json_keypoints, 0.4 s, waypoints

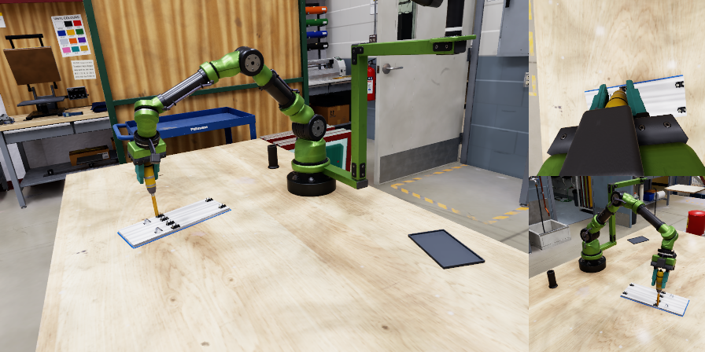R 526 -72 140, 10 -41 -91, -97 -24 0, 34. Camera 621 1013 473, -38 -86 -33, -90 43 -8
{"arm": {"points": [514.4, -23.3, 248.9, 552.4, -65.7, 140.0, 500.2, -78.8, 140.1]}}

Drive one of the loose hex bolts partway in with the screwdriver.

{"arm": {"points": [514.6, -22.4, 248.1, 536.4, -68.5, 139.0, 517.0, -73.3, 139.1]}}
